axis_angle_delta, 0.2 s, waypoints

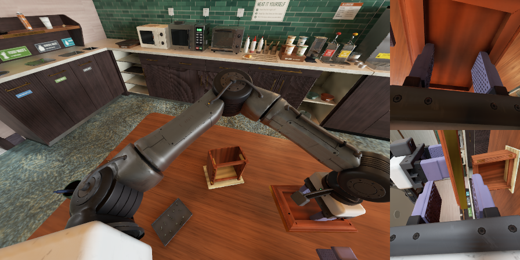R 513 5 225, 31 95 0, 0 0 -100, 45. L 544 106 241, -1 0 -100, 29 96 -1, 55. Base. Head 74 44. Camera 183 79 661, 20 69 -69, 96 -28 0

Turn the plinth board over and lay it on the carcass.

right position: 0.0 0.0 0.0
left position: 0.0 0.0 0.1; gripper: 6.3
base: 0.0 0.0 0.5
head: -0.1 0.0
